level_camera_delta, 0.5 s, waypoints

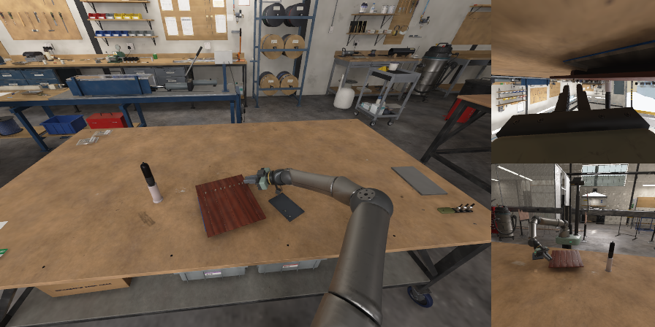R 6 634 712, -86 39 33, -32 10 -94, 13. Base. Camera 1456, 0 60 80, 100 0 0

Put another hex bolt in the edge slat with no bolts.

R532469477497438471500
